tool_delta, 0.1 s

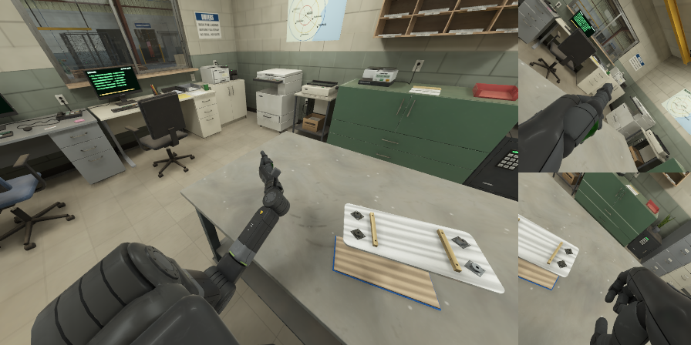R 476 228 -18, 0 100 0, 55 -1 83, 13, tips 17 27 107, 17 67 108, 7 44 74, -10 40 66, -21 39 59. L 61 409 610, 55 0 83, 83 0 -55, 0, tips 64 -96 80, 23 -61 91, 5 -62 96, -13 -58 91, -31 -68 91. Base. Head 42 35. Camera 1380, -2 61 80, 100 4 0

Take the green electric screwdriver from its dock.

R500500500500500500501t499500500i500500500m500500500r500500500l500500500 L500500500500500500501i500506490m500507489r501503496l500500500 B500500500
